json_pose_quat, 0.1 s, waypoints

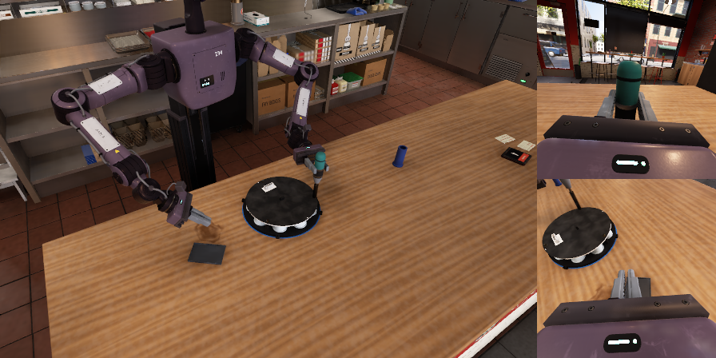R 535 -368 141, 51 57 -65, 73 -68 -2, 5. L 662 43 199, 90 -44 4, -44 -90 1, 36. Base. Camera 1197 -748 928, -55 54 -64, 70 71 0
{"right": {"position": [0.535, -0.368, 0.141], "rotation": [0.177, -0.835, -0.357, -0.380], "gripper": 0.005}, "left": {"position": [0.662, 0.043, 0.199], "rotation": [0.164, 0.677, -0.154, 0.701], "gripper": 0.036}, "base": [0.000, 0.000, 0.000]}

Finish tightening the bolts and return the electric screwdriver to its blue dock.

{"right": {"rotation": [0.175, -0.834, -0.355, -0.383], "gripper": 0.007}, "left": {"position": [0.657, 0.045, 0.197], "rotation": [0.164, 0.668, -0.153, 0.710], "gripper": 0.001}, "base": [0.000, 0.000, 0.001]}
